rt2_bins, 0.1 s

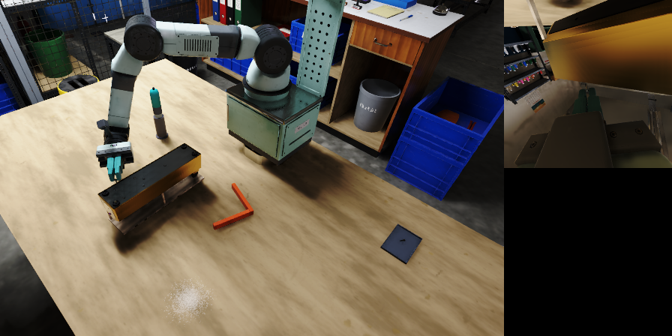R 537 -103 155, 50 86 8, -87 50 0, 6. Camera 754 585 790, -55 -48 -68, -69 72 4

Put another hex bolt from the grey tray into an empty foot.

0 134 127 127 128 128 128 244
